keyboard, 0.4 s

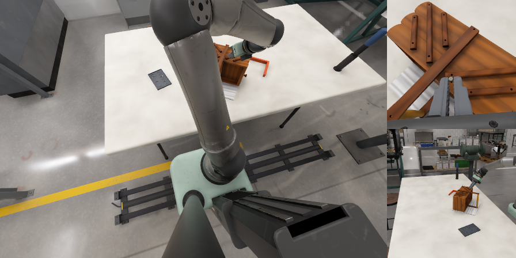R 188 429 583, -27 76 59, 91 0 42, 6. Base. Camera 622, 0 91 40, 100 0 0

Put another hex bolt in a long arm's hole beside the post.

> a3 f4 w9 x6
